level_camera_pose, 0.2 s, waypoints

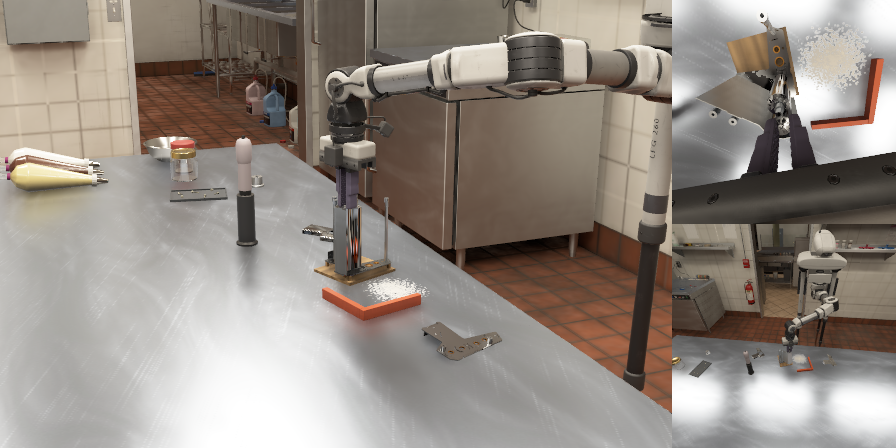R 19 486 1685, 0 100 0, 66 0 -76, 13. Base. Camera 648, 0 30 95, 100 1 0
R505621671500600500566500424013 B500500500

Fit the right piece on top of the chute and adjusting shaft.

hold
